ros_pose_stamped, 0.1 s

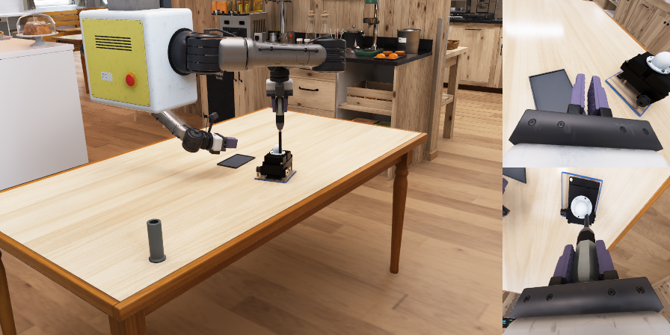R 505 -161 274, 2 1 -100, 57 -82 0, 30. L 495 61 105, 88 -42 -23, -43 -90 0, 9. Base. Camera -1058 -1227 733, 74 57 -34, 60 -80 -3
right_pose: {position: {x: 0.5048, y: -0.1608, z: 0.2740}, orientation: {x: -0.954, y: -0.299, z: -0.011, w: 0.002}}
right_gripper: {position: 0.0305}
left_pose: {position: {x: 0.4950, y: 0.0606, z: 0.1055}, orientation: {x: 0.765, y: -0.171, z: 0.606, w: 0.137}}
left_gripper: {position: 0.0091}
base: {forward: 0.0000, left: 0.0000, turn_left: 0.000}

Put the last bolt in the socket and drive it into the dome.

right_pose: {position: {x: 0.5039, y: -0.1613, z: 0.2687}, orientation: {x: -0.954, y: -0.299, z: -0.013, w: 0.001}}
right_gripper: {position: 0.0000}
left_pose: {position: {x: 0.4948, y: 0.0606, z: 0.1057}, orientation: {x: 0.765, y: -0.171, z: 0.606, w: 0.137}}
left_gripper: {position: 0.0095}
base: {forward: 0.0000, left: -0.0001, turn_left: 0.000}
